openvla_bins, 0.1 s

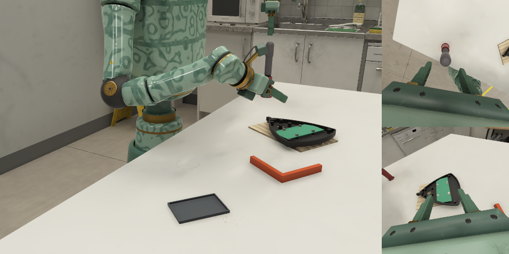R 233 -89 1090, 75 31 59, 51 30 -81, 60. L 327 -392 1592, -1 94 34, -25 32 -91, 64. Base. Camera 455, 0 -94 -34

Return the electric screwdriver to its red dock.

done
